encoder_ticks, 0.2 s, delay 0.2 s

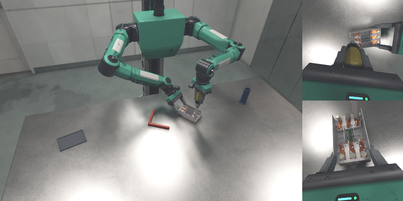R joints 90 23 -122 115 -161 49 -87, 561 20 27, 59 43 -68, 59 -81 0, 79. L joints 86 20 -79 80 84 -99 -14, 659 63 182, 0 0 -100, -96 -28 0, 33. Torso joints 561. Base. Camera 1457 -415 943, -74 19 -65, 25 97 -1
3074,2314,663,3354,217,2603,1061,79,3023,2276,1153,2961,3003,926,1884,33,561,0,0,2048

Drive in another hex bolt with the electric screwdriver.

3071,2310,658,3346,225,2599,1058,69,2902,2232,1348,2957,2848,796,1851,0,560,0,0,2048
